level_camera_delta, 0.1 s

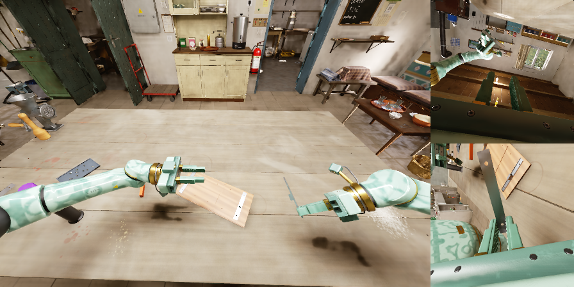R 258 435 176, -80 60 0, 53 71 46, 15. L -46 388 270, 100 1 -2, 2 0 100, 28. Base. Camera 1338, 0 68 73, 100 0 0

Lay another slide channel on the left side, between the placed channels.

R449490511490508517485 L509499499500499500500 B500500500
